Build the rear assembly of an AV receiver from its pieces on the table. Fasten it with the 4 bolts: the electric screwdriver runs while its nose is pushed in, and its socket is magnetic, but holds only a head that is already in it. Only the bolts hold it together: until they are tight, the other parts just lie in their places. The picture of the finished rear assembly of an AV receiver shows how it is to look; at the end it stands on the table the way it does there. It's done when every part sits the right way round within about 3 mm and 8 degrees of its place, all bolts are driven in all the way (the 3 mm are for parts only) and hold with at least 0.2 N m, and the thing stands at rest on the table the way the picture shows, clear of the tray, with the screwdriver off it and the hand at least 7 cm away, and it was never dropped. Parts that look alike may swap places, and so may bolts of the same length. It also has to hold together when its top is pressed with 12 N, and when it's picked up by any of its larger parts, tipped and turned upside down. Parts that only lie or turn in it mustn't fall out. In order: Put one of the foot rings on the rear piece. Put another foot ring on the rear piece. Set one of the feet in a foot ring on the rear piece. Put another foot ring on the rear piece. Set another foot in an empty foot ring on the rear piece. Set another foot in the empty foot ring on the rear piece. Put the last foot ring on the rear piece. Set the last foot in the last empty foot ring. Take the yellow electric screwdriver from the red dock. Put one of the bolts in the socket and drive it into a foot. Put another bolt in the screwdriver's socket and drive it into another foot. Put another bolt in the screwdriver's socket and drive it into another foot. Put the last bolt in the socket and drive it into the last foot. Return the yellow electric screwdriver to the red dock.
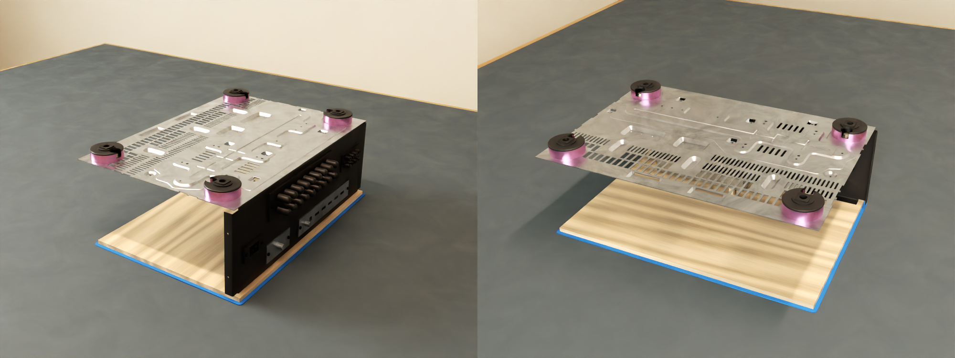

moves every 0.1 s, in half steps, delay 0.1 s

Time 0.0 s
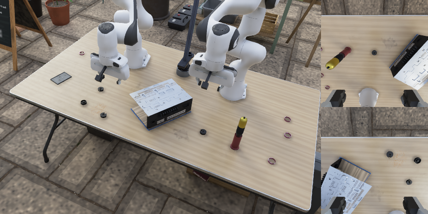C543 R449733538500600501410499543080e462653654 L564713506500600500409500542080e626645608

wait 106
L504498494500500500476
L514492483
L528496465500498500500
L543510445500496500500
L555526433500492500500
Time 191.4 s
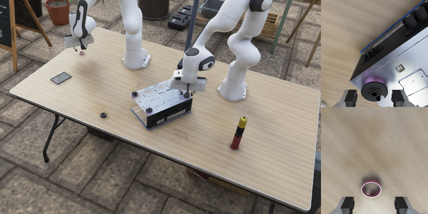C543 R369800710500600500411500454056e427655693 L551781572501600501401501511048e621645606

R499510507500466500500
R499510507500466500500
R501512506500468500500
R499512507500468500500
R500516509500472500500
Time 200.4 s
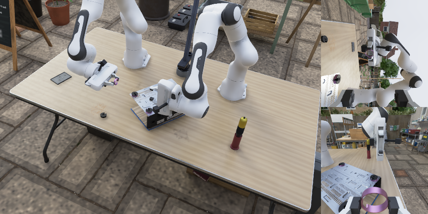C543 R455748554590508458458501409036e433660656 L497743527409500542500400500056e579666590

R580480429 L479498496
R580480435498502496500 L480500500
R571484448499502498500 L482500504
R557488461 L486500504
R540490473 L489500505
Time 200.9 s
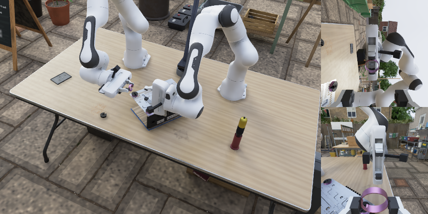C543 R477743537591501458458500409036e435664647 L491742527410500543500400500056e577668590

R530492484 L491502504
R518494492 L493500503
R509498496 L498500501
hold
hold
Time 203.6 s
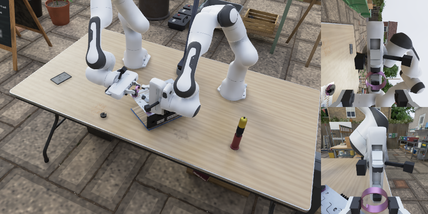C543 R482742533590501457457500410036e436664646 L487742530409500542500400500056e577668592

L477498517
L482500513
L485498507
L489500505
L494500505
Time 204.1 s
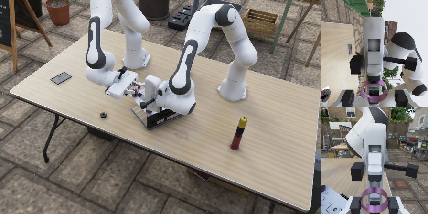C543 R482742533590501457457500410036e436664646 L482741533409500542500400500056e576668593

hold
hold
L500500500500500500476
hold
hold
hold
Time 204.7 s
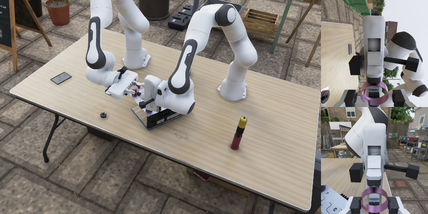C543 R482742533590501457457500410036e436664646 L482742534409500542500400500037e576668594

hold
hold
L500500500500500500494
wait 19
R500500500500500500520
hold
hold
hold
hold
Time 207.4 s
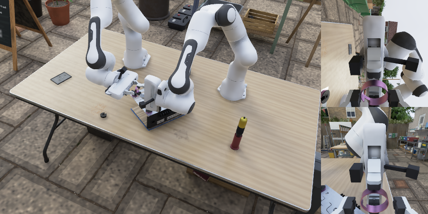C543 R482742533590501457457500410056e436664646 L482742534409500542500400500036e576668594

hold
R493500503 L509500496
R479500507 L527500488
R463504515502500504500 L549502491492500497500
R450514520508500512500 L564508511479502492500
R445524523515500524500 L565514537462504484500e547454536
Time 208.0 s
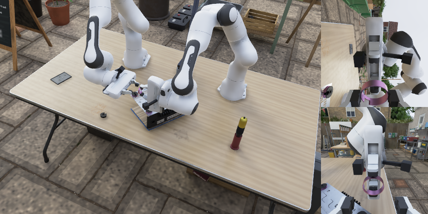C543 R478742535590502457457500410056e435664647 L487742532409501542500400502036e578666593

R442536522524500538500 L560522556447508476500
R446546520528500547500 L554524572437512472500
R446552516530502552500 L551524580431516470500
R445556514531504554500 L548526586432522467500
R446560516531504554500 L544528588436528465500
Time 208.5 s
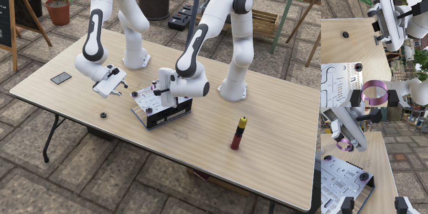C543 R462754541581544462455505411056e442658652 L504748549418543538482418554036e605649603

R448564515531504554500 L541530587438532464500
R451566513530504557500 L541530585440536464500
R455566512530504557500 L538530584444538464500
R456568513530506557500 L534532585449542464500
R456568513527506556500 L533534588452546462500e511494530
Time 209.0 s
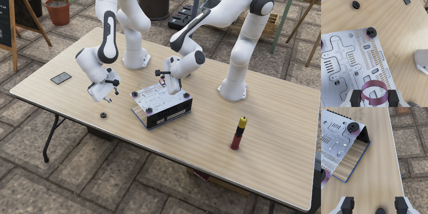C543 R449769544552582476450507414056e446658649 L515755569445579526485459590036e622646600

R459568512527506556500 L531534589456548461500
R463568510524506553500 L533536588461548458500
R468562508521504546500 L533536584468548458500
R474556510516504535500 L532538576474542461500
R480550509510502522500 L526538567485528472500
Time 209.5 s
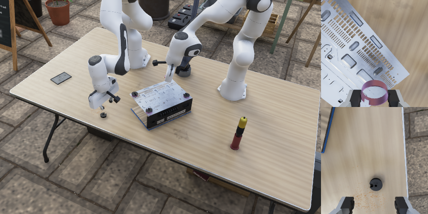C543 R438786548509599496443502418056e452663640 L524765592486599506519496598036e622645607

R487542506503500512500 L518538555493516485500
R492536501 L512534541
R496528500 L508528527
R498520501 L504522514
R498512501 L502516505
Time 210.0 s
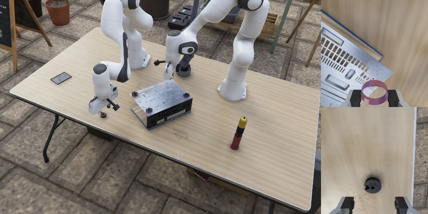C543 R435796549499600500442500418056e453668634 L528774605500600499533501595036e616646610

R500506500
L501502502500500500500
hold
hold
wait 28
L500506500
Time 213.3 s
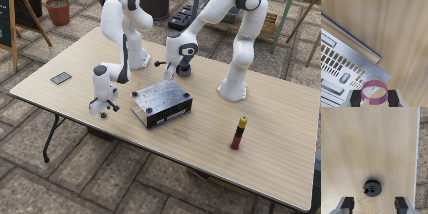C543 R435798549499600500442499418056e452669633 L529776605500600500533500595036e614646611

L500518500
L502524499
L503522501
L502516499
L502512499
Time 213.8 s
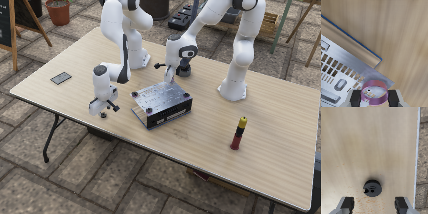C543 R435798549499600500442499418056e452669633 L529780605500600500533500595036e610647611

L500508500
L500506500
hold
hold
hold
hold
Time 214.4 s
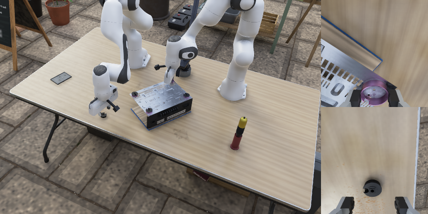C543 R435798549499600500442499418056e452669633 L529782605500600500533500595036e608647612

hold
hold
L500500500500500500514
L500500500500500500512
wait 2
L500496500
L500484500
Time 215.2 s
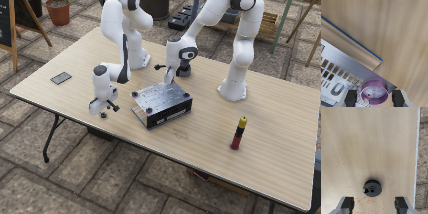C543 R435798549499600500442499418056e452669633 L529782605500600500533500595048e608647612

L500470500
L500464500
L500468500
L500472500
L498478501
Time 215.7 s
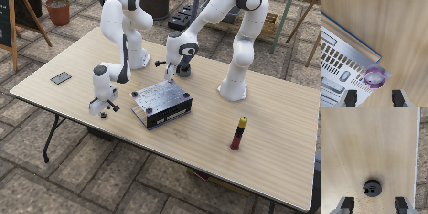C543 R435798549499600500442499418056e452669633 L529774605500600500533500595048e616646610

L500488500
L500496500
hold
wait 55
R498500501500498500500
R499502503500488500500
